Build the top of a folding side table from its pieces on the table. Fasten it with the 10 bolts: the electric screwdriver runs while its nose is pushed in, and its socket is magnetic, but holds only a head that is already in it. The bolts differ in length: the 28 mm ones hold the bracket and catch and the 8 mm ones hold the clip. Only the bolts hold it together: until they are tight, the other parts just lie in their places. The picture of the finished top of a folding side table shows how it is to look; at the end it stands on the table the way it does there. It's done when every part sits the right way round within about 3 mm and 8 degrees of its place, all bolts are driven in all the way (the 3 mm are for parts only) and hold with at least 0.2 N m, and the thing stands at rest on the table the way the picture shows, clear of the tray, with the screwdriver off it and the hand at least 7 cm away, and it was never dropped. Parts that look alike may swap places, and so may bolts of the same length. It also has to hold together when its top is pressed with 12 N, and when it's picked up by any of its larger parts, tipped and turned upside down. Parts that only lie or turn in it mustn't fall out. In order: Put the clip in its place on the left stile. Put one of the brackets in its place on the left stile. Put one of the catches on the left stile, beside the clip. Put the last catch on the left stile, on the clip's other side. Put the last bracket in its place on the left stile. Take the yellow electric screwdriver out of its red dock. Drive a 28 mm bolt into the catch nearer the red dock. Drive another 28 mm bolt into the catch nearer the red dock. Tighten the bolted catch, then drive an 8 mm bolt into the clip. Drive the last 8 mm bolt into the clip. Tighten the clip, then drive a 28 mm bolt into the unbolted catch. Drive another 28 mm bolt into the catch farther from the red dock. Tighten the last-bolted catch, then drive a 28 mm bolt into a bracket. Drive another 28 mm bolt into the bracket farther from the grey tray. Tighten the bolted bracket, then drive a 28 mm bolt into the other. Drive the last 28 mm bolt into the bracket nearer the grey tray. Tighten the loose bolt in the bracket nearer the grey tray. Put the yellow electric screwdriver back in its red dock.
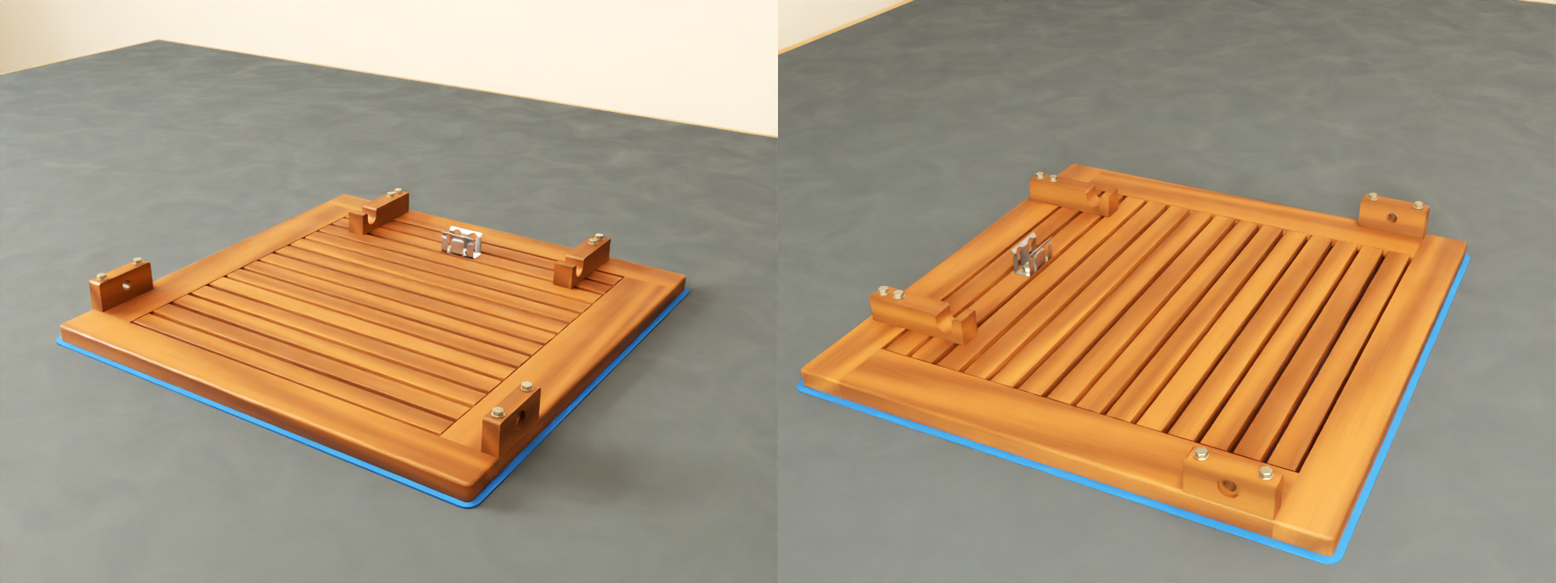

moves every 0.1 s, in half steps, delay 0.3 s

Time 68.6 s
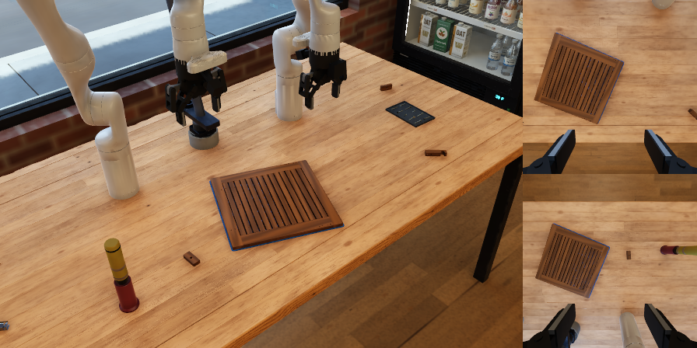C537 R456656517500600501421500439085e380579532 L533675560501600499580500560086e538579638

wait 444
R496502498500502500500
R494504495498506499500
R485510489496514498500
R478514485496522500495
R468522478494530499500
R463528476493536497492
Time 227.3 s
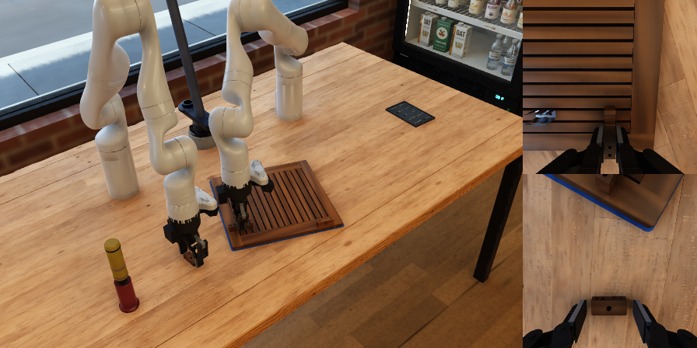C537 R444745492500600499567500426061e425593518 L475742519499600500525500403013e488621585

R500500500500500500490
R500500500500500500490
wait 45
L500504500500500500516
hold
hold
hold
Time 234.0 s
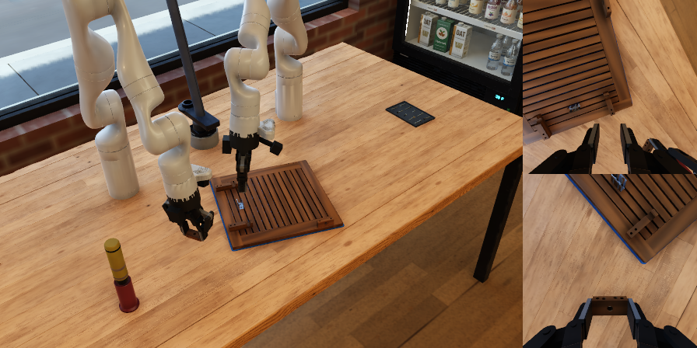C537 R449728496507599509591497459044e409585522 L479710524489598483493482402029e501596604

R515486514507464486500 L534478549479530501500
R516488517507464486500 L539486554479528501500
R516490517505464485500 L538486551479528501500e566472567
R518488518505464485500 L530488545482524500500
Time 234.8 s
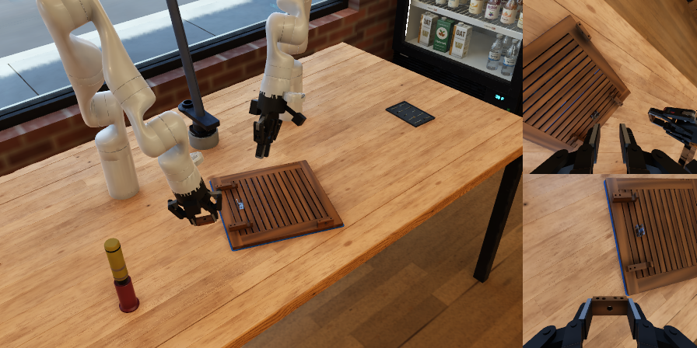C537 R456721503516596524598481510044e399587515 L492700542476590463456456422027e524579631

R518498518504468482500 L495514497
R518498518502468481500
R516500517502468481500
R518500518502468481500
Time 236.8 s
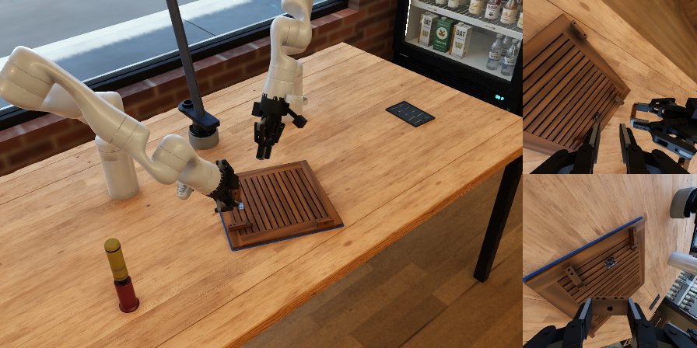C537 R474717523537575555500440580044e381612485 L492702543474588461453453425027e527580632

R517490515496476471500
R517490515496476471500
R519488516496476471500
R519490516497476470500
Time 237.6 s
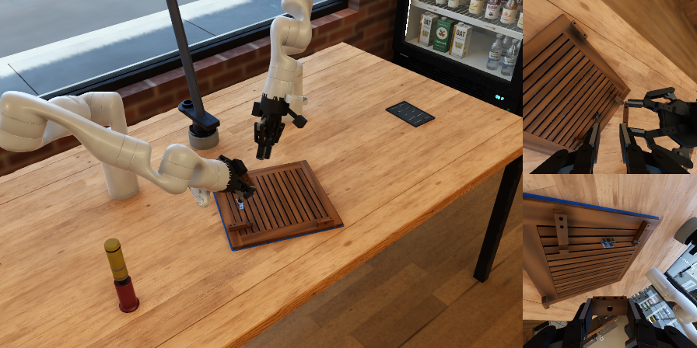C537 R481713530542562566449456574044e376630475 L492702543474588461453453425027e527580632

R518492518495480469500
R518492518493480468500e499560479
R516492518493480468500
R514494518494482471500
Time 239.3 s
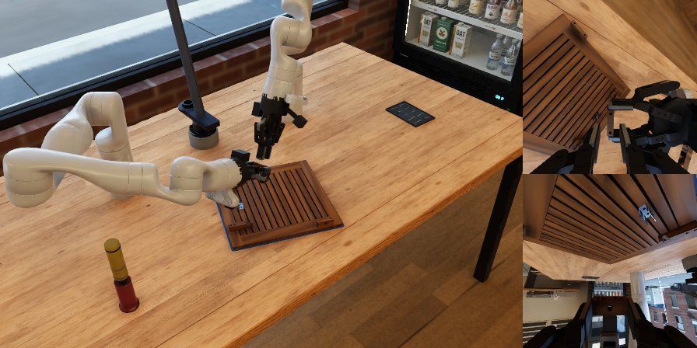C537 R489709538547546575415500553044e375657465 L492702543474588461453453425027e527580632

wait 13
L500502500
L499504497
L495510496498502499500
L493518492
L491524491
L492524489
L492518489
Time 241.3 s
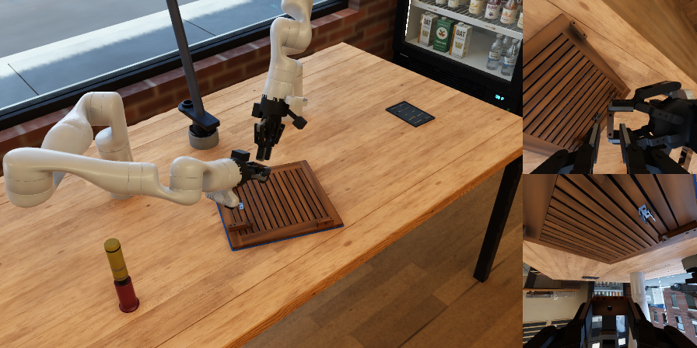C537 R489709538547546575415500553044e375656465 L492703542474588461452453426027e527580631

L494514493
L498508495
L499504497501502498500
L500502500
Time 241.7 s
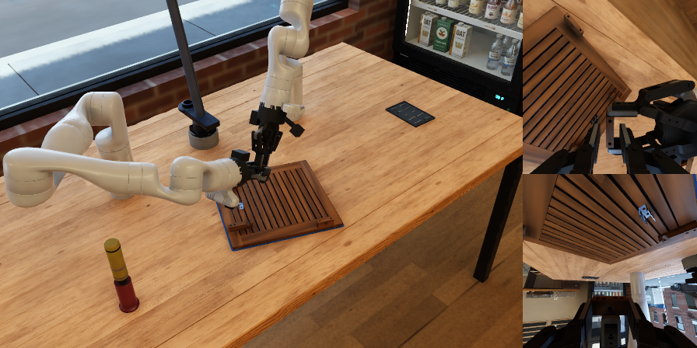C537 R489709538547546575415500553044e375656465 L491708541474588461452453426027e527582626

L500500500500500500500
L502502501500500500474
L500500500
L500500500500500500500
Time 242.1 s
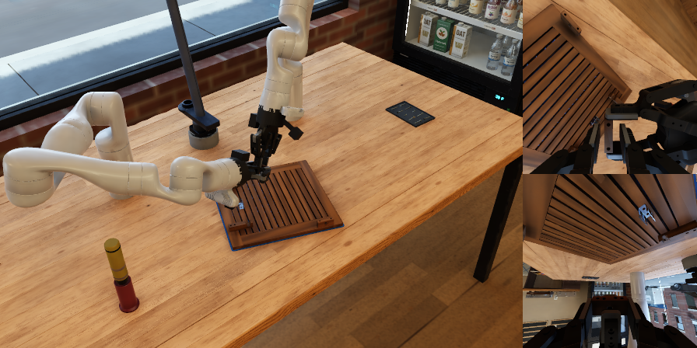C537 R489709538547546575415500553044e375656465 L490709540474588461451453426027e527583625

hold
hold
hold
hold
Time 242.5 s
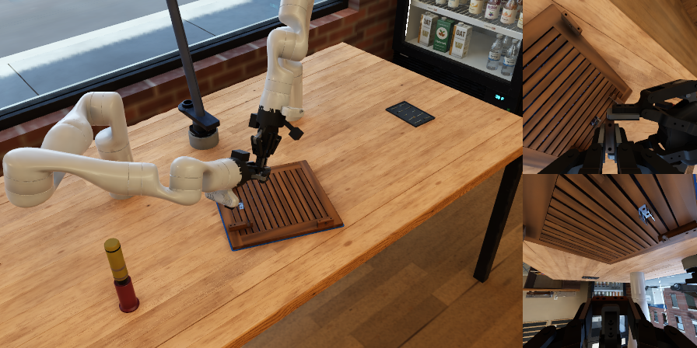C537 R489709538547546575415500553044e375656465 L490709540474588461451453426010e527583625

hold
L500500500
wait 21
R500500500500500500516
hold
hold
hold
hold
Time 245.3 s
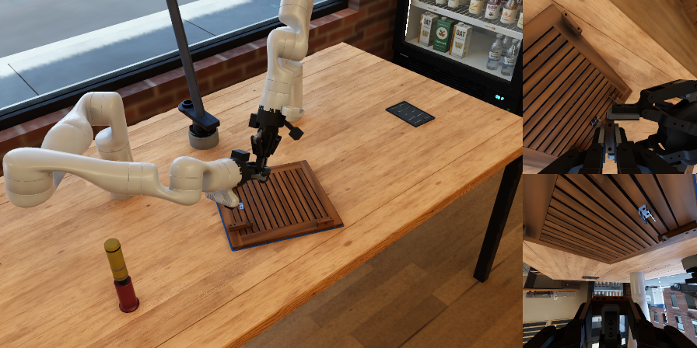C537 R489709538547546575415500553045e375656465 L490709540474588461451453426009e527583625

R495496496 L501496503
R490490489 L504492506
R485484475 L506486510500498500500
R481480465499500502500 L509484518502496501500
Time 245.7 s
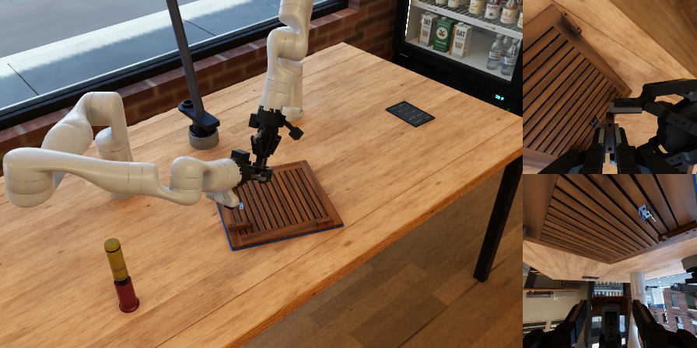C537 R488709538547546575415500553060e375656465 L490709540474588461451453426009e527583625

R476472458500502504500 L511490528506492501500
R472462460500504509500 L515502538513486502500
R472454462499508517500 L518520551517480501500
R474448466498510523500 L522532557520474501500
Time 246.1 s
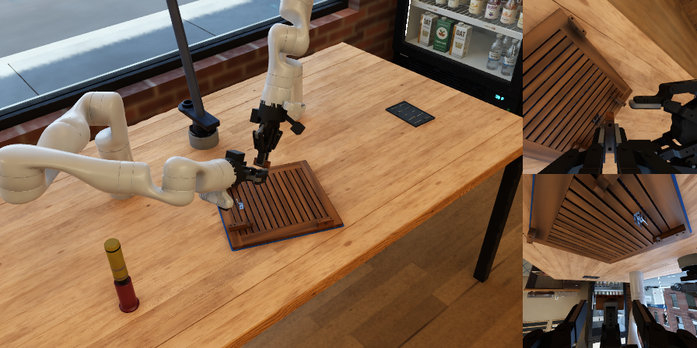C537 R485705532547547575416499554061e372655466 L492706543474589461453454425009e527581628

R474444470498514528500 L527540564522472500500
R474444472498516532500 L528538562521472499500
R471448473498518532500 L529538565521472499500
R465456466498520532500 L529540565521470497500
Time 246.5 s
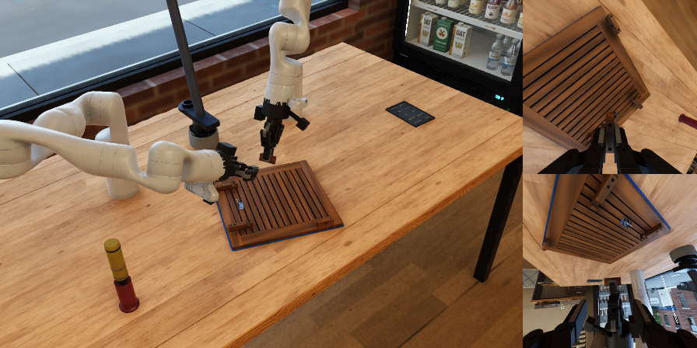C537 R480697525546552572419491558061e366643471 L495710552478592468464462415009e524579631

R459468461496520531500 L527540564520470496500
R455478459497520530503 L525540563520470494500
R451486459497520530503 L525540563520470494500
R448492455495522529496 L527540564519470493500
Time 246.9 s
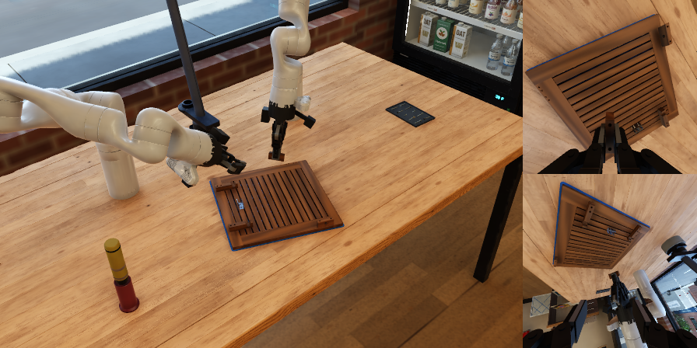C537 R474686519542564565432475569061e365623480 L501718565484596478483475405009e520579631

R449496454493522528500e492456540 L526544566517468493500
R449500449493524528500 L525546563517470493500
R450502452493524528500 L520544556515474492500
R450506452493526528500 L512540544512480494500
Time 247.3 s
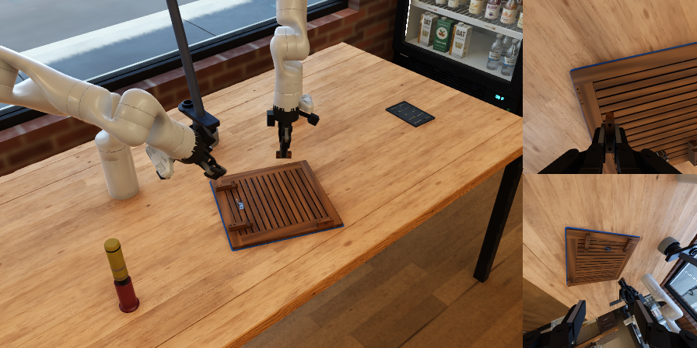C537 R462682509536575555452464580059e362610490 L507727580492599490506491401009e515580629

R449506454494526526500 L507536528506488496500
R450500456492526525500 L506528512504494497500
R451498454491526524500 L503518504
R452498453491526524500e505474531 L503510499
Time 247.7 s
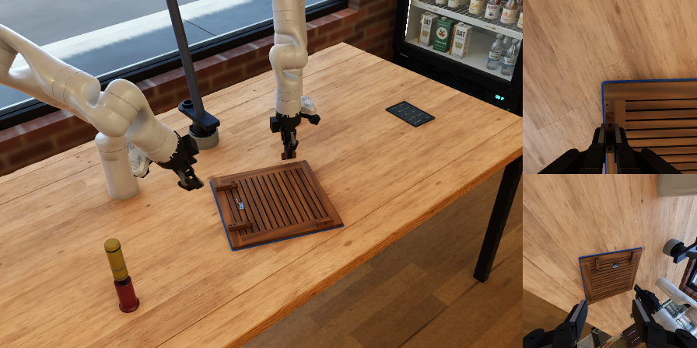C537 R452682499530583546476460588059e361602498 L511736590498600498524499403009e511583623

R449502449490528522500
R451502450490530522500
R449502449490530522500
R451500450488528521500
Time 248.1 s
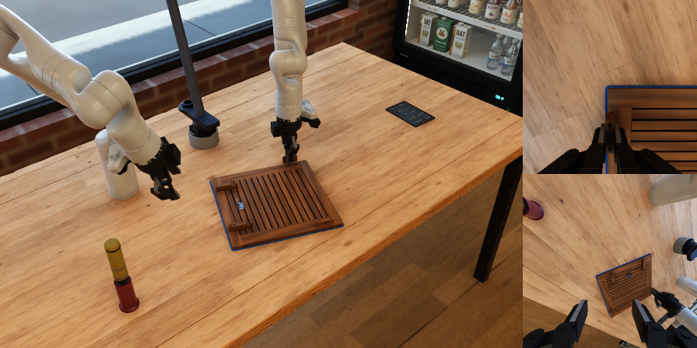C537 R442682489523590536500463593059e362596505 L511740591499600500525500403009e510586618

R449502454487528518500
R448504455487530518500
R448506455488530516500e503486521
R452506453486530515500
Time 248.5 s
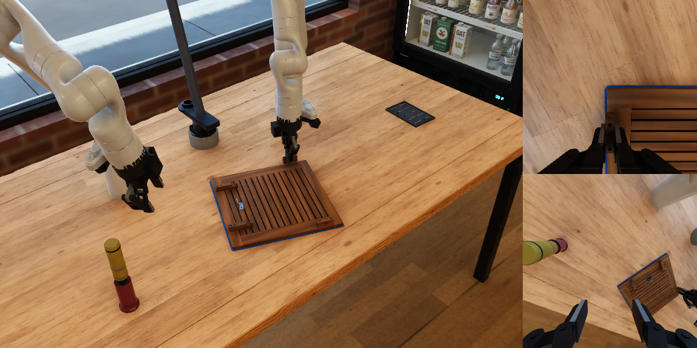C537 R432683479516596524525472593059e363591511 L511740591499600499525500403009e510586618

R452510453484530515500
R453514453484530515500
R458518458485528513500
R464524463487524509500
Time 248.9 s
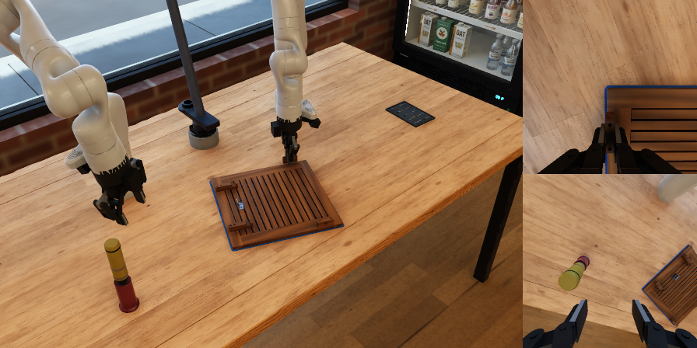C537 R421684469509599513548485586059e364588516 L511740591499600499525500403009e510586618

R475528473490518506500
R483528481493512506500
R492520489
R495514496497502501500
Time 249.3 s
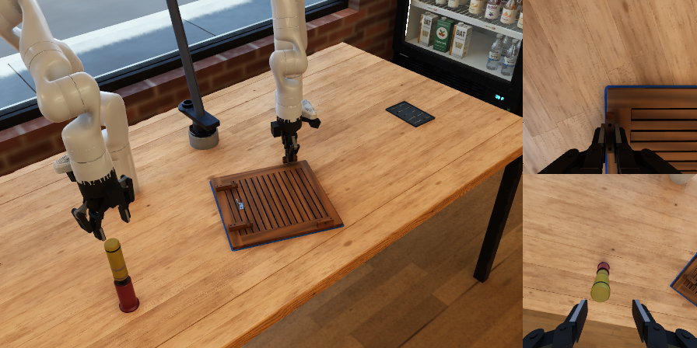C537 R414688461503600503563496578059e366586519 L511740591499600499525500403009e510586618

R500506500
hold
hold
hold
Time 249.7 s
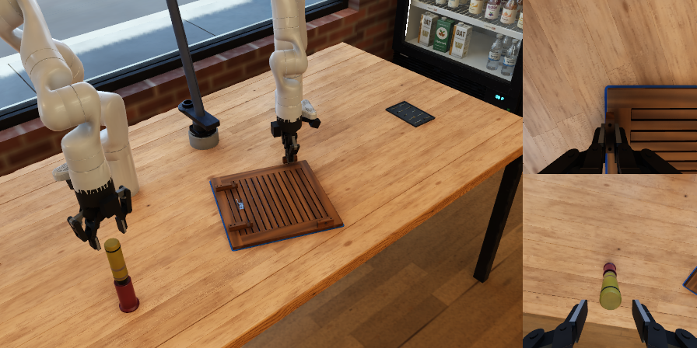C537 R411692458501600500567499574059e367587518 L511740591499600499525500403009e510586618

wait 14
L500502500
L503506499
L504508500
L504508500
L502508501
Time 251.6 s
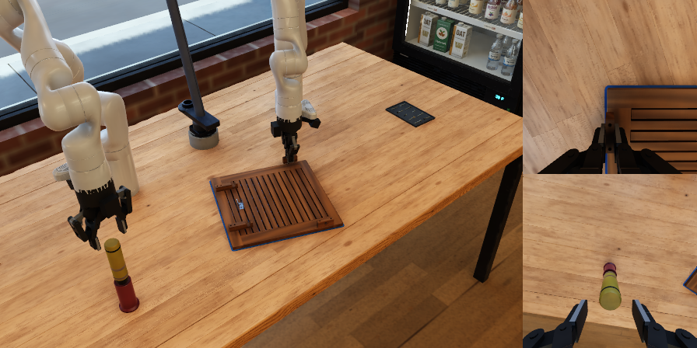C537 R411692458501600500567500574059e367587518 L511740591499600499525500403009e510586618

L502508501
L500504500
hold
hold
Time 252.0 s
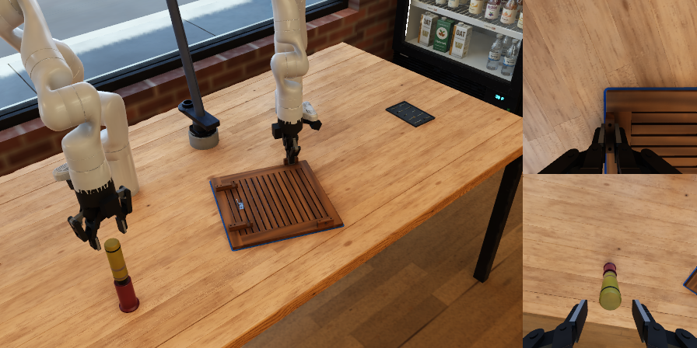C537 R411692458501600500567500574059e367587518 L512742591499600500525500403009e511587616

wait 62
L500504500500498500516
hold
hold
hold
hold
R499504502 L500496500
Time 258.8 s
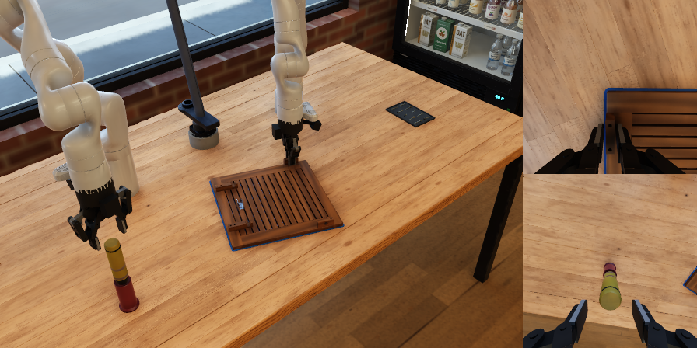C537 R411692458501600500567500574059e367587518 L512742591499600500526500403026e510587616

R499508502 L502490501
R499518502e494508490 L503476499
R499528502 L503462499500500500503e508478539
R499536502 L509458500500500500503
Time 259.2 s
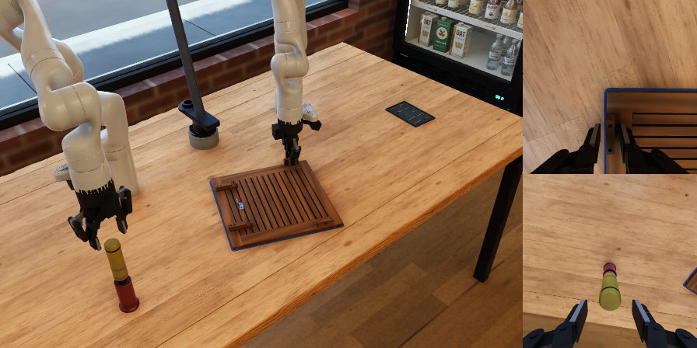C537 R411693458501600500567500574059e367587518 L512742591499600500526500403026e510587616

R500536500 L523460507500498500496
R502538501 L546468515502496501500
R503536499 L568476521502494501491
R503528499 L587486526500492500500
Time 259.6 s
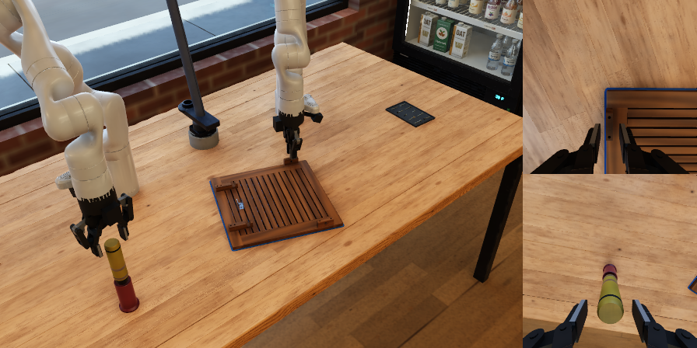C537 R411699459501600500567500574059e366588516 L514734591499600499526500403029e512583623

R502520501500500500460 L596492530500490500500
R502510501500500500460 L602494537500490500500
R500504500502500501460 L603494540501490498496
R501500498500500500460 L601498544501490498500
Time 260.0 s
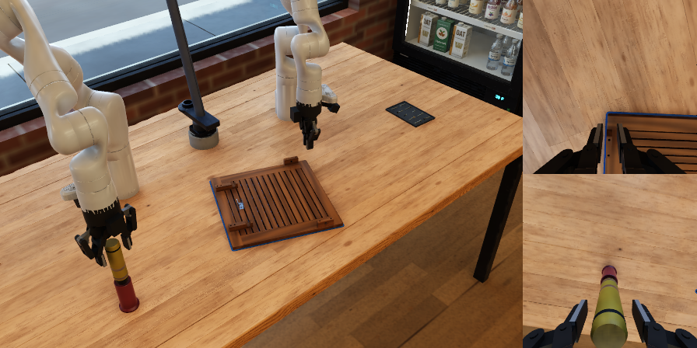C537 R411705459501600500567499574059e366590512 L526730595498600499530500404019e519580630

R500500500500500500490 L598502545500490500500
R500500500500500500490 L599504547500490500500
R500500500500500500490 L598502549501490498496
L599500552501490498500
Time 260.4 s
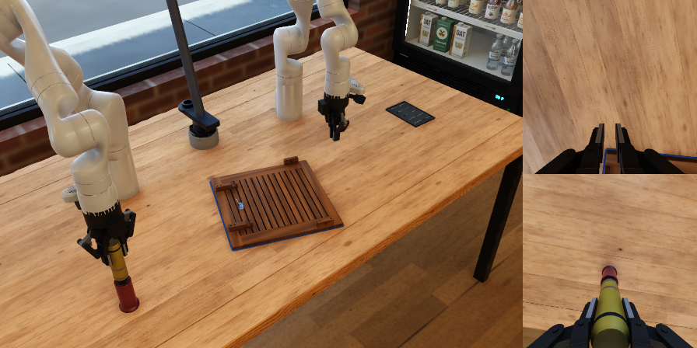C537 R411706458500600500567500574033e366591511 L550729604498600499537500407015e529579634

L600498556501490498500
L598496560500490500500
L595496561500490500500
L592500562500490500500
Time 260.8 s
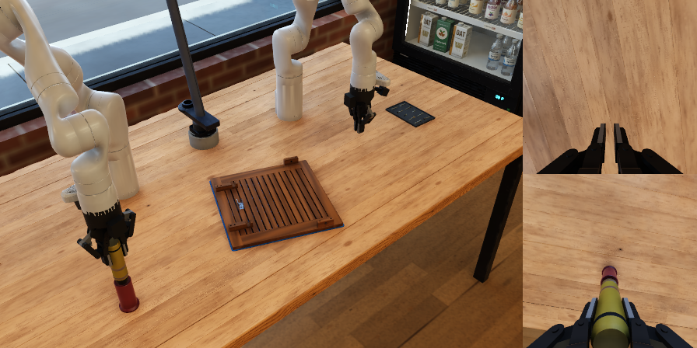C537 R411706458500600500567500574033e366591512 L570729615499600499544500410011e540580638

L588502562501490498500
L587504564501490498500
L586504565500490500500
L585510569500490500500
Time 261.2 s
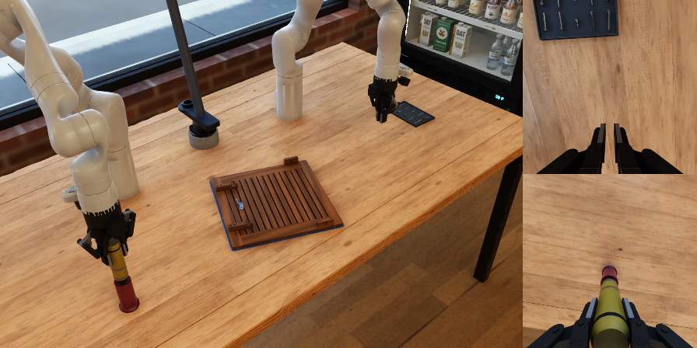C537 R411706458500600500567500574033e366591512 L590729628498600499550500413011e550582643

L577518570500492500500
L569532564500492500500
L562540556501492498500
L546542542501494498500
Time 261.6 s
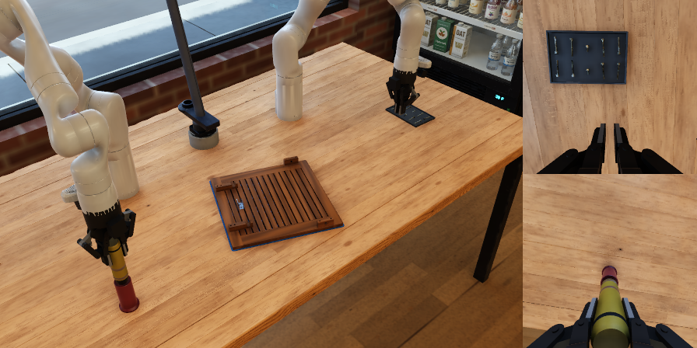C537 R411706458500600500567500574033e366591512 L606730640499600499555500417011e562585647

L528538529501496498500
L514528513
L504518506
hold
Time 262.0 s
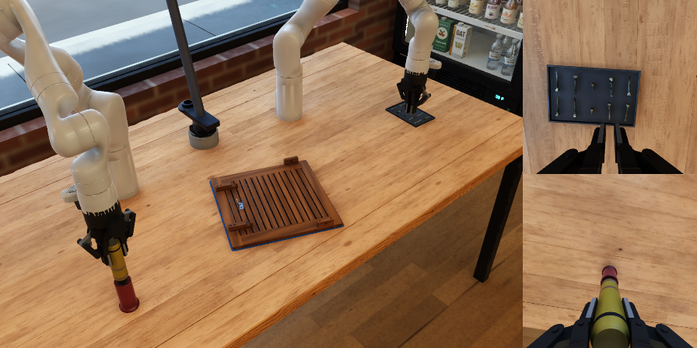C537 R411706458500600500567500574033e366591512 L619738652498600499560500420011e575592651

hold
L498500499
hold
hold
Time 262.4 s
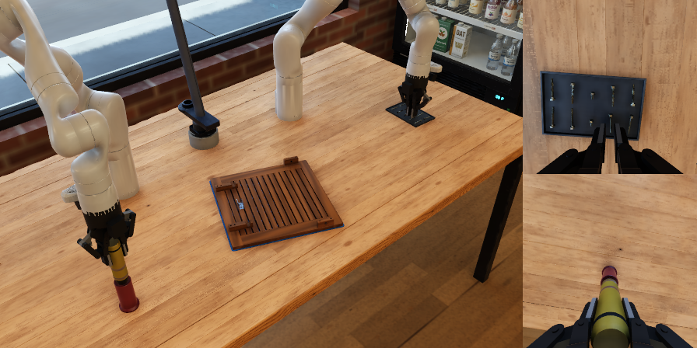C537 R411706458500600500567500574033e366591512 L620742654499600499560500420011e579595652

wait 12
L500502500
L503504499500498500500
L503508499499496502500
L503510499500496500500
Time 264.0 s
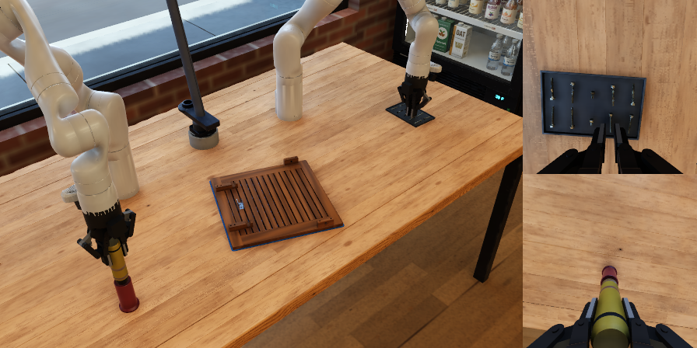C537 R411706458500600500567500574033e366591512 L620742653499600499560500420011e578595652

L500512500
L500512500500498500500
L502510501
L502508501
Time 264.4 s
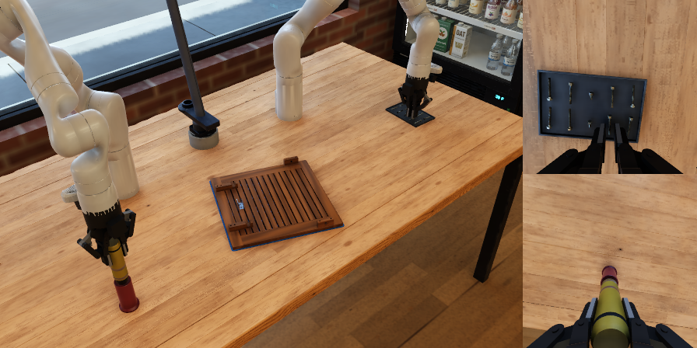C537 R411706458500600500567500574033e366591512 L620743653499600499561500421011e580596651

L503504499
hold
hold
hold
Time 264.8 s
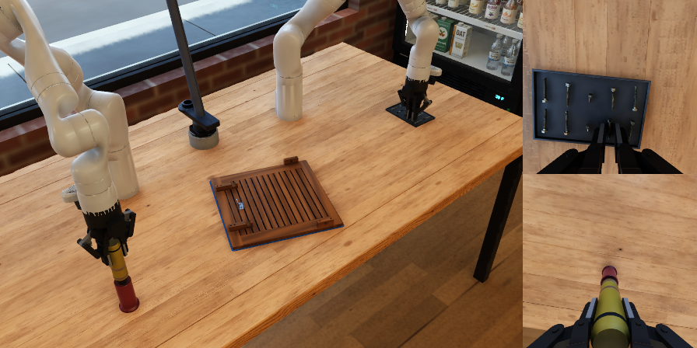C537 R411706458500600500567500574033e366591512 L621745653499600499562500422011e581597651

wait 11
L500504500500500500495
L500504500500500500495
L500504500500500500495
hold
hold
hold
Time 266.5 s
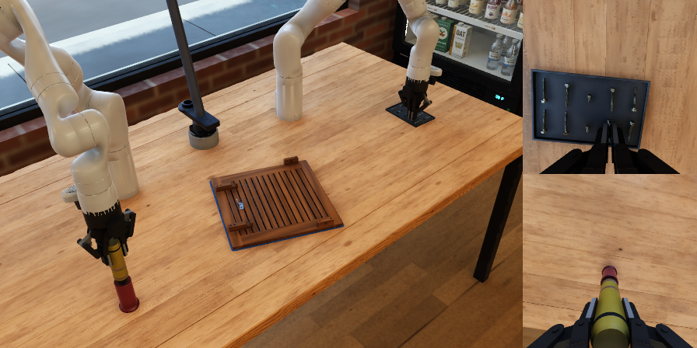C537 R411706458500600500567500574033e366591512 L621745653499600499562500422002e581597651

hold
L500502500
L500500500
L499496502e498496510
L499488502
L501474503
L502466496
L501464498
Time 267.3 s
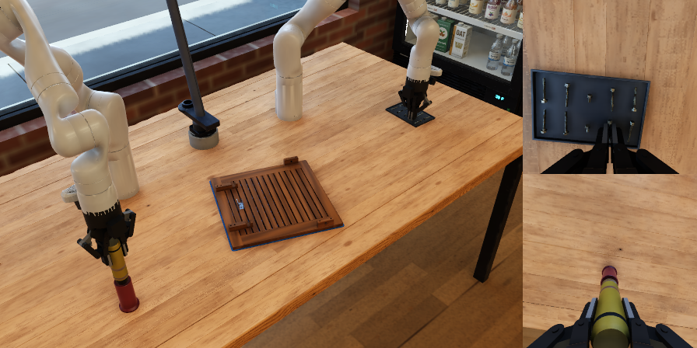C537 R411706458500600500567500574033e366591512 L621745653499600499562500422002e581597652

L499466497
L502472501
L502484501
L499494502
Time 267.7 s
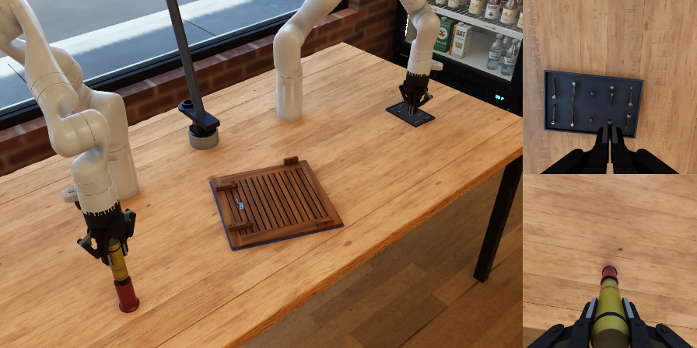C537 R411706458500600500567500574033e366591512 L621739653499600499562500422002e577594653

hold
hold
L500500500
hold
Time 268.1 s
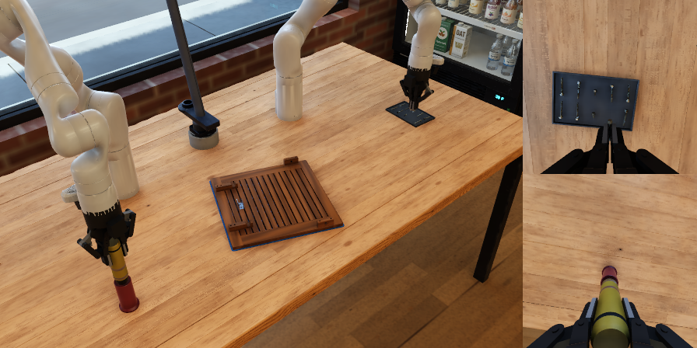C537 R411706458500600500567500574033e366591512 L621735653499600499562500422002e574592653

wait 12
L500498500
L498494499500502500500
L496488498498504499500
L494482495497508501500
L489480490496516505500
L484480482495524506500
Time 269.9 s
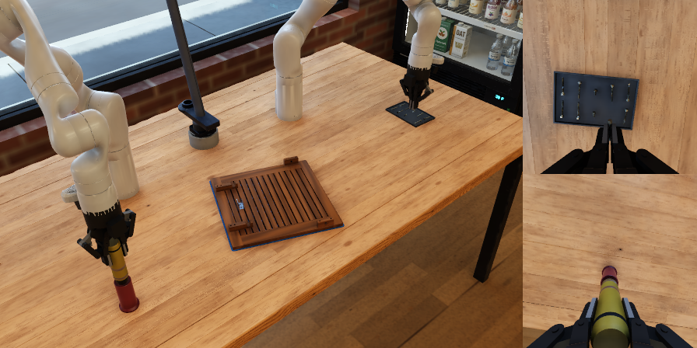C537 R411706458500600500567500574033e366591512 L621734653499600499562500421002e574591653

L477486478492532507500
L474488472491536509500
L472490476489536508500
L472490471489536508500
